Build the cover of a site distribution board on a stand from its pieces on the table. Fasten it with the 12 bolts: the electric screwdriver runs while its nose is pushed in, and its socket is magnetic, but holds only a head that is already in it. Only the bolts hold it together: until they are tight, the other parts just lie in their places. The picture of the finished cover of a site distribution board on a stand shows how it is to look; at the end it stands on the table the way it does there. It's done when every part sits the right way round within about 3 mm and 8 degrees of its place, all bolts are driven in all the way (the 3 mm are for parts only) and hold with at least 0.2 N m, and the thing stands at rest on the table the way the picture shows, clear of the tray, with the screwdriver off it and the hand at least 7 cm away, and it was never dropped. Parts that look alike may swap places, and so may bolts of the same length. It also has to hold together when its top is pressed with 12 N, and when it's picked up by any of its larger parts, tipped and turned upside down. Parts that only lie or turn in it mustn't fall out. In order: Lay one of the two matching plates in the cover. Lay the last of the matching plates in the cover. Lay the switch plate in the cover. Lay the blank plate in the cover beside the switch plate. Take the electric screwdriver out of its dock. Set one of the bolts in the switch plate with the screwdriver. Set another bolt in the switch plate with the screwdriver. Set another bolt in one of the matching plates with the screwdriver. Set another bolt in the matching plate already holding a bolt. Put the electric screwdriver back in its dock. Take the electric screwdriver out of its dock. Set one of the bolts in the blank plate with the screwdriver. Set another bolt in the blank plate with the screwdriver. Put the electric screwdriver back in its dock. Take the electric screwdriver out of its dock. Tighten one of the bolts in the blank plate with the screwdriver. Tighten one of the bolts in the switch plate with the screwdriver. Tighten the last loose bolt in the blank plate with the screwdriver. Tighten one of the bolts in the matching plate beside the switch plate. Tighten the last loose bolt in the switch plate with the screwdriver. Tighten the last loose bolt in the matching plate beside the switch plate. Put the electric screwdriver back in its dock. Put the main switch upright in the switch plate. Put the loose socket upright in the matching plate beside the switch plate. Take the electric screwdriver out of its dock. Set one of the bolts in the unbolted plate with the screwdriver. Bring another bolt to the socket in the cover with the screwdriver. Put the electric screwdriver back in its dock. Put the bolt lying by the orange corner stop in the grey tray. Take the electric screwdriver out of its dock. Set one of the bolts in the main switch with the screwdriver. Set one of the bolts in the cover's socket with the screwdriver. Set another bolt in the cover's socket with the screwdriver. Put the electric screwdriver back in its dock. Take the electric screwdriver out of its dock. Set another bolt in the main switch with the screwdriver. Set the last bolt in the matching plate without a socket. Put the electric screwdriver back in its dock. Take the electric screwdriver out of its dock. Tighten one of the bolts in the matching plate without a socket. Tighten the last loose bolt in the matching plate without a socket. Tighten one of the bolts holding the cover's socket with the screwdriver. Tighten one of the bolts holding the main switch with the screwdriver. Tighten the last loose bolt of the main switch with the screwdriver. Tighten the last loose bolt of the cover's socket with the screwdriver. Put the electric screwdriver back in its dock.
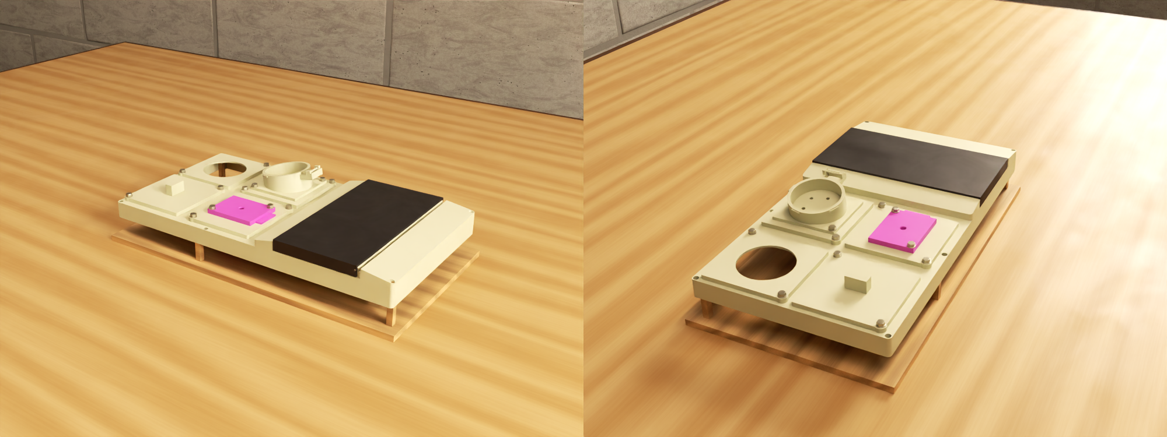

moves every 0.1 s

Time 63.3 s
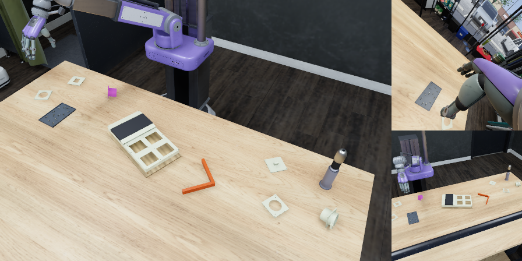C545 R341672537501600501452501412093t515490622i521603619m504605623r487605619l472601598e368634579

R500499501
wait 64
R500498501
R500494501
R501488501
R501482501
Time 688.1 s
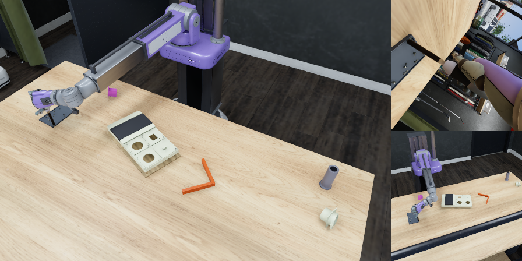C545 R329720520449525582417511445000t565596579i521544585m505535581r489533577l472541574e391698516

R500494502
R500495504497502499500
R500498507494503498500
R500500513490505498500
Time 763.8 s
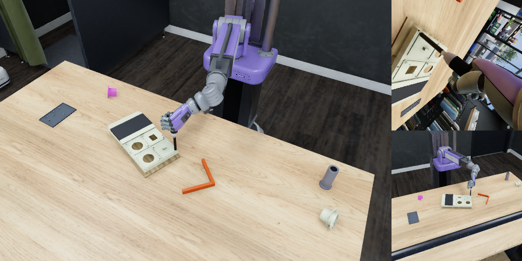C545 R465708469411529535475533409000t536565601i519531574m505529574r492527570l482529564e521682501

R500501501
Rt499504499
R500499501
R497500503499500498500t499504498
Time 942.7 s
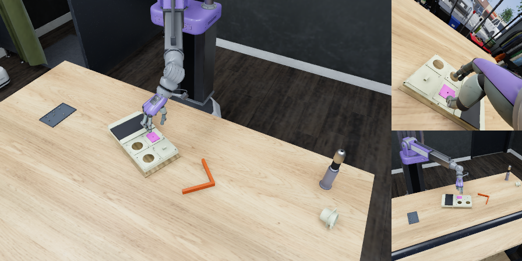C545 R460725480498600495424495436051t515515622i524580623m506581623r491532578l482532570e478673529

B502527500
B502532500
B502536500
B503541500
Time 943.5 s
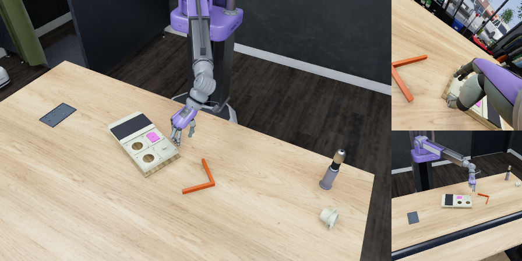C545 R491724460497600495424495436051t515515622i524580623m506581623r491532578l482532570e507673511

B504560500
B504564500
B504566500
B505569500
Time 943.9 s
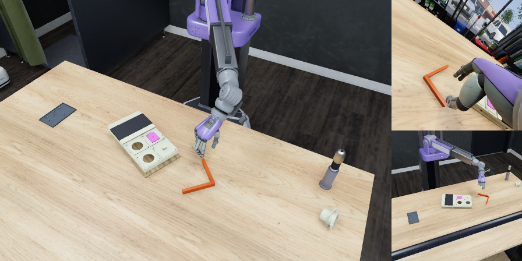C545 R515724446497600495424495436051t515515622i524580623m506581623r491532578l482532570e530673496

B505571500
B504573500
B504574500
B505574500
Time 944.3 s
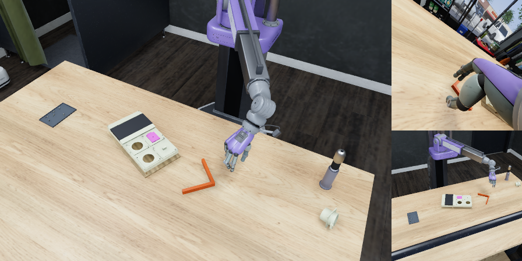C545 R542724429497600495424495436051t515515622i524580623m506581623r491532578l482532570e557673480

B505575500
B505574500
B505574500
B505574500
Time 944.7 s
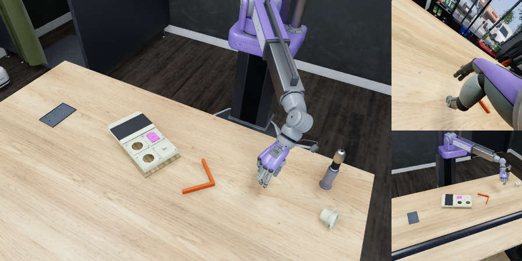C545 R569725411497600495424495436051t515515622i524580623m506581623r491532578l482532570e584673462

B504573500
B504571500
B504569500
B504568501
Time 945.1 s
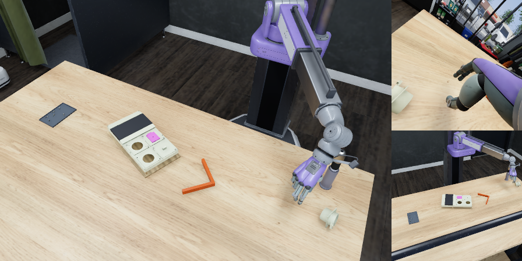C545 R595725395497600495424495436051t515515622i524580623m506581623r491532578l482532570e611673446

B504565501
B504563500
B504560500
B504556500
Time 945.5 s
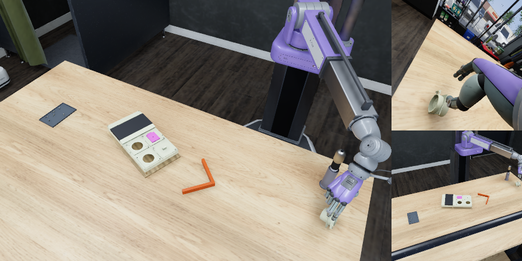C545 R619725381497600495424495435051t515515622i524580623m506581623r491532578l482532570e635673431

B504551500
B503547500
B503543500
B503540500
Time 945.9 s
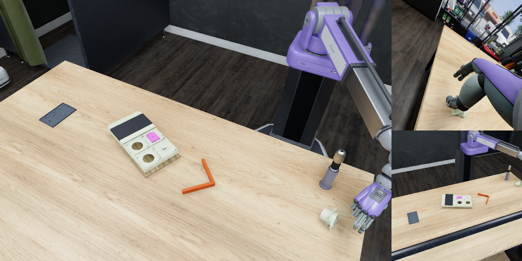C545 R635724370497600495424495436051t515515622i524580623m506581623r491532578l482532570e652673420

B502535500
B501530500
B501525500
B502520500
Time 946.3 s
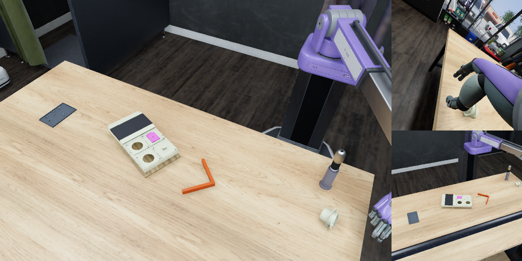C545 R646724364497600495424495436051t515515622i524580623m506581623r491532578l482532570e664673413

B501515500
B501509500
hold
hold
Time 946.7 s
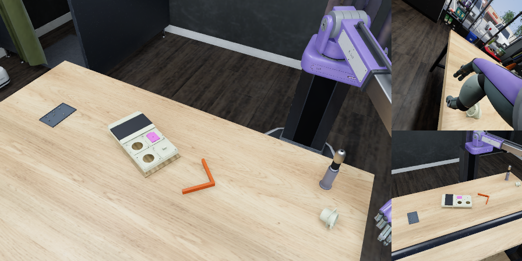C545 R649724362497600495424495436051t515515622i524580623m506581623r491532578l482532570e667673411

hold
hold
hold
hold
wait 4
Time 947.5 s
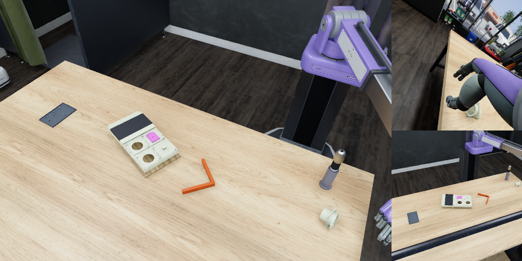C545 R649724362497600495424495436051t515515622i524580623m506581623r491532578l482532570e667673411

hold
Ri500501500m500499500
Rt500494501i498507499m499490497
Rt500486502i495515498m499476489
Rt500480500i495519496m499465476
Rt500482499i494515496m501469471
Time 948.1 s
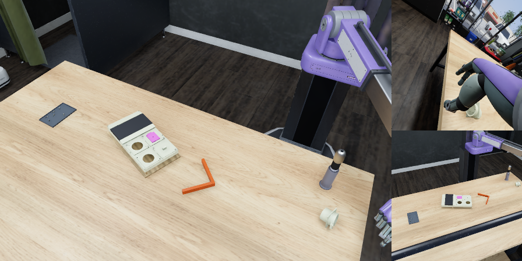C545 R649724362497600495424495436059t515501623i520595621m505556611r491532578l482532570e667673411

Rm501481478
Rm501494492
Rt500498500m500497494
Ri500501500
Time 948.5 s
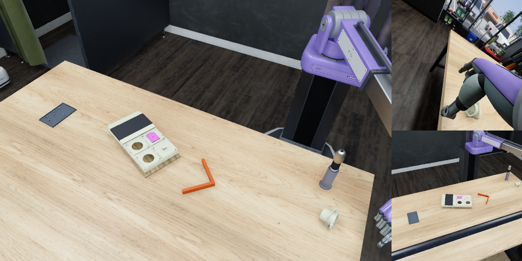C545 R649724362497600495424495436065t515491622i516603619m506537590r491532578l482532570e667673411

R499499502t501500500i500500501
R497499504502500501500t500501500
R494499507504500503500t500503500i500497501
R491499510507500505500t500505501i500495501
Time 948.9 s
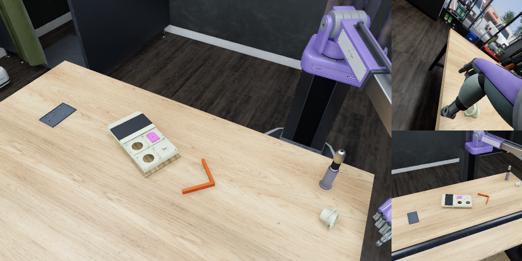C545 R647725363496600498424495435063t515492622i516602619m506536587r491532578l482532570e667673411

R487499514510500507500t500514502i500488503m501499497r500499496l501499498
R483499516513500509500t501525502i501478504m501498496l501499496
R481500518514500511500t501522501i501480503m501498496r500499496l502499496
R480500519515500512500t501529494i501472499m500498496r500499496l502500496
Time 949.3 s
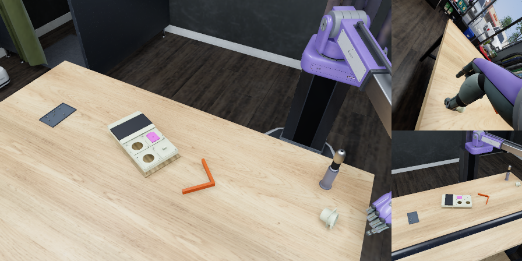C545 R640725370483597515424497435029t516514624i516581623m507534583r491531575l483531566e666673409

R480500520516501512500t501519495i501482499m500499497l501500498
R480501521516501511500t500501498i500499500m500501501r501500500l500501502
R480504521515500510500t499485502i498515501m500502505r500501503l499501504
R480507521513500510500t499477502i498522500m499503506l499501504
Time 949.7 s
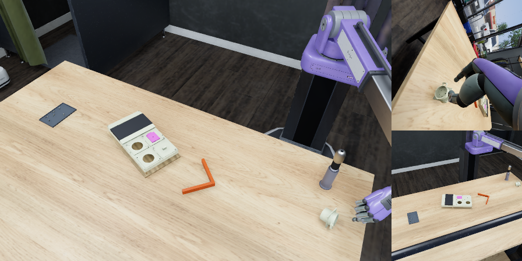C545 R631725379468588536424500435015t516523621i516573623m507535583r492530575l483532566e665676407

R481509519510500508500t499491501i499508500r499501503
R484510516507500505500t500495500i500504500l500501502
R487510513505500503500t500496500i500503500r500500501l500500502
R492508509l500500502
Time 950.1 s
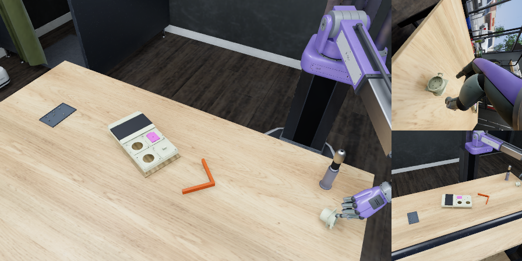C545 R624730386461580546424501434035t515511623i515584623m506537587r491531578l482532569e662683409

R495505506
Rl500500501
hold
R500499501
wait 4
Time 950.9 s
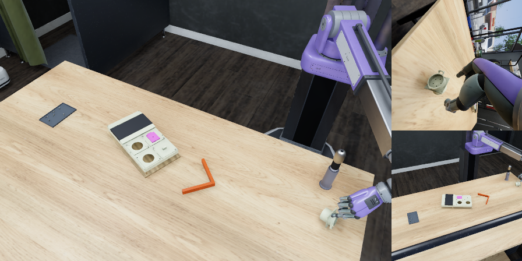C545 R623731388461580546424501435039t515507623i515586623m506537587r491531578l482532570e661684410

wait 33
R499501501
R498505501
R496513501
R495520501
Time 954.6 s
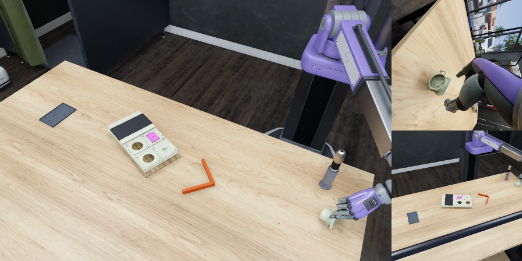C545 R622734388461579547424501435039t515507623i515586623m506537587r491531578l482532570e661687410

R494522502
R493521503
R494518505
R494513506
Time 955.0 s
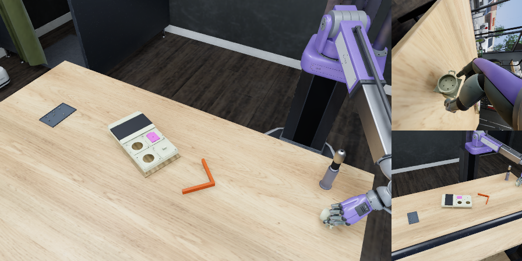C545 R620744388461579547424501435039t515508623i515586623m506537587r491531578l482532570e659695410

R495509506
R496506504
R498502502
hold
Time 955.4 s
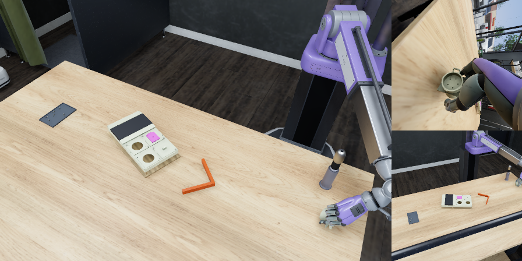C545 R618747390461579546424501435039t515508623i515586623m506537587r491531578l482532570e657698412

hold
Rm501500500
hold
Rt500503499i500497500
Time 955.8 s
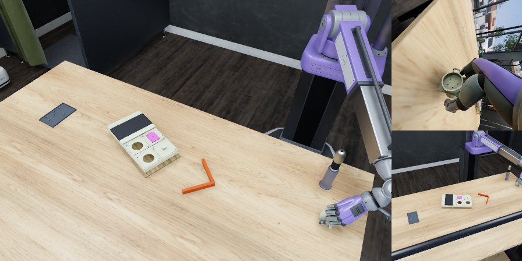C545 R618747390461579546424501434039t515508622i515587623m507537586r491531578l482532570e657698412

R500500502t500505499i500494500
Ri500496500
R499500502i500497500m499500500
R499500502
Rt500501500
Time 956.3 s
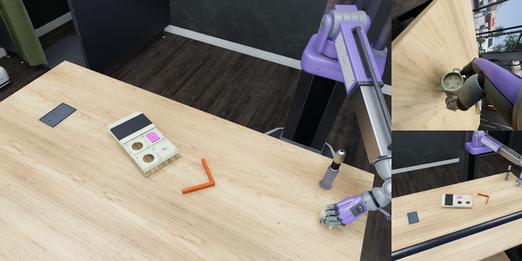C545 R618747390461579546424501434032t515513622i515582623m506537586r491531578l482532570e657698412

Rt500502500m500500501
Rt500503500
Rt500500501i500496500
Rt500503500i500491500m500499499r500500498l501500500
Rt501508499i501486500m500498496r500499496l501500497
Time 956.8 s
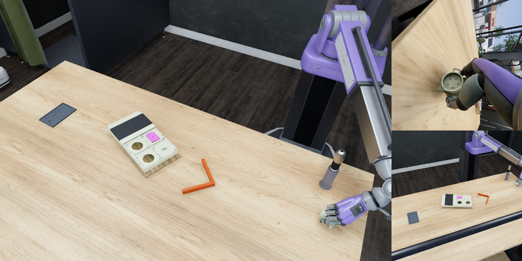C545 R618747390461579546424501434027t515516622i515579623m506536585r491531578l482532570e657698412

Rt501512498i501484499m500498496l502499496
Rm500498496r500499496l502499496
Rt500513498i501486499m501499496r500499496l502499496
Rm501499496r500499496l501499496
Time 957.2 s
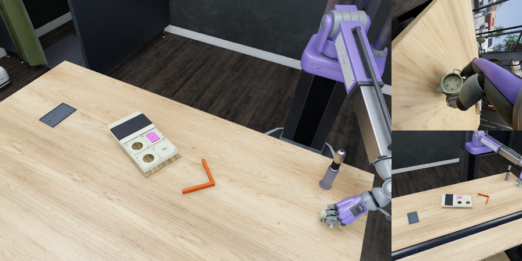C545 R618747390461579546424501434024t515516622i515576623m507534580r492530573l484531564e657698412

Rt501514497m500499496r500499496l501499496
Rm500499496r500499496l501500497
Rt501513498m500499496r500499496l500500497
Rm500499496r500499496
Rm500499496r500499496l500500498
Rm500499496r500500496
Rm500500496l500501499
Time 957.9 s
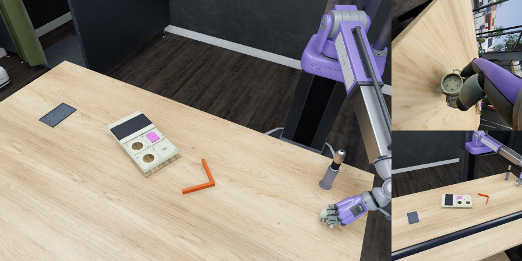C545 R618747390461580546424501434024t515515622i514576623m507532572r492528566l483530557e657698412

Rr500500497
Rr500500497
R500499502
R500497502r500501498
R500494502
R499492501i502488499
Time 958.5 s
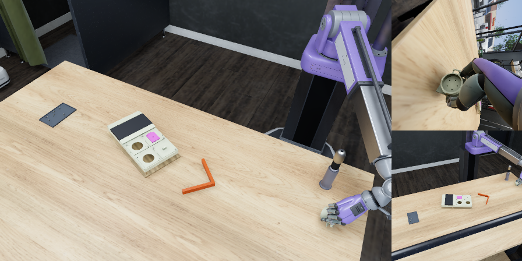C545 R618746390461580546424501435024t515515622i515575623m507533570r492529564l483531557e657697412

R499492500
R500493500
R500495501
hold
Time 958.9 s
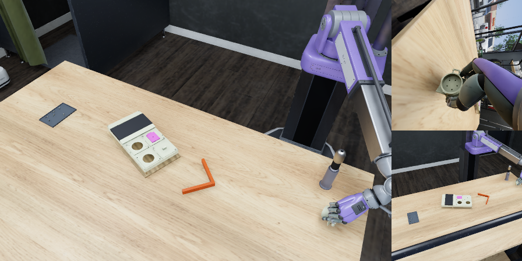C545 R618744390461580546424501435024t515515622i516575623m507533570r492529564l483531557e657695412

hold
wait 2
R500497501
R500493501
R500487501500500499500
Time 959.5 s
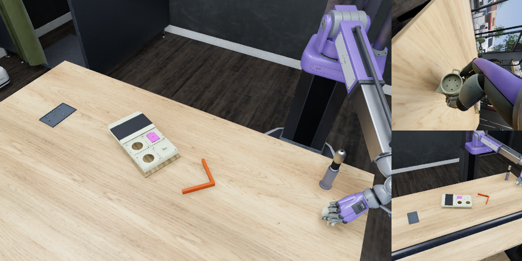C545 R618743390461580546424501435024t515515622i516575623m507533570r492529564l483531557e657694412

R500480503501499497500
R500474505501499494500
R500471507502498490500
R501471508502497486500
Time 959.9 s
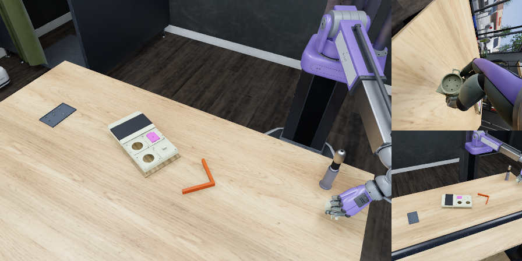C545 R619733391467582547426509433024t515515622i516575623m507533570r492529564l483531557e654683414

R502476510502496484500
R502481510502496483500
R503485509501495482500
R504488508499495482500
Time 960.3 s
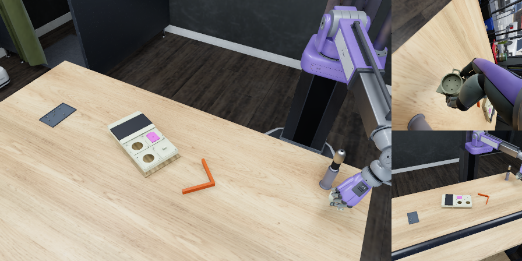C545 R621725395485587548435528429024t515515622i516575623m507533570r492529564l483531557e646670418

R505490507498495482500
R505491506497496482500
R506492504495496482500
R505494503494496482500t502514498
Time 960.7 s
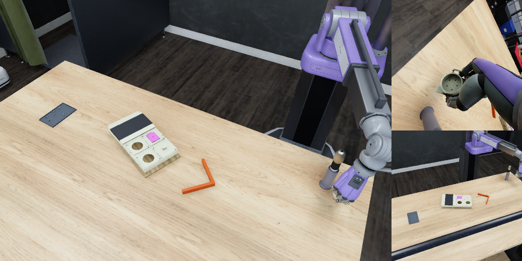C545 R624722397505590543450540423024t515515622i516575623m507533570r492529564l483531557e636664424

R505496502493496483500
R504497501492497484500
R503498500490498484500t501514497
R502500499489498485500
